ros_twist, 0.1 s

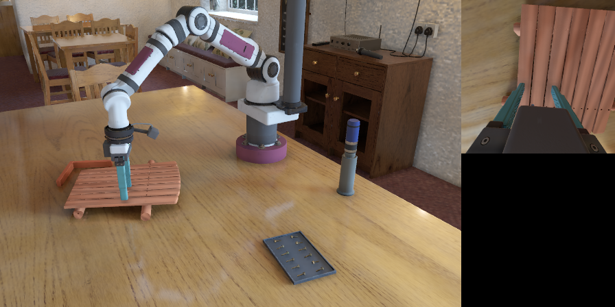R 483 106 47, 2 -1 -100, -38 -92 0, 57. Camera 664 1038 550, -43 -81 -41, -88 47 -1

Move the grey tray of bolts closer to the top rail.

twist: {linear: {x: -0.085, y: 0.125, z: 0.076}, angular: {x: -0.03, y: 0.10, z: 0.46}}
gripper: {position: 0.080}
